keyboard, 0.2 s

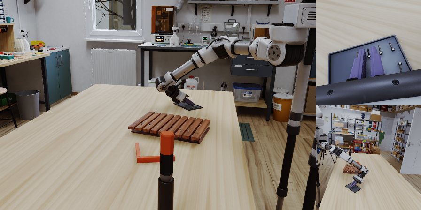R 193 476 1605, 75 56 36, 43 0 -90, 10. Base. Camera 494, 0 29 96, 100 -1 0

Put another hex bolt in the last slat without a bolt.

> x10
